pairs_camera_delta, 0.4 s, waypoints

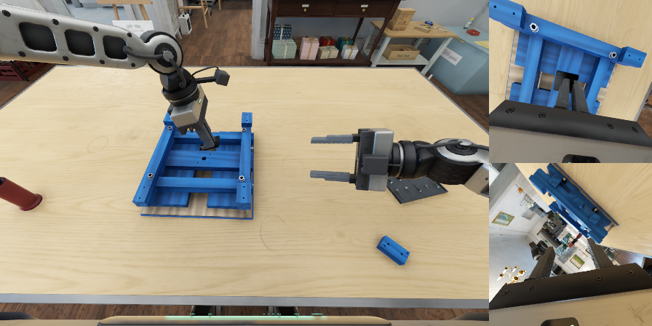R 151 -11 396, -92 -4 39, 7 96 27, 62. L -88 -56 474, 27 64 72, 2 75 -66, 7. Base. Head 0 52. Camera 458, 0 -61 -79

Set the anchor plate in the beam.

R: position x=+64 y=+53 z=-11 rotation rx=-9.8 ry=+13.4 rz=-16.6 grip=+5 | L: position x=-24 y=+27 z=+29 rotation rx=+3.2 ry=-8.4 rz=+11.3 grip=-7
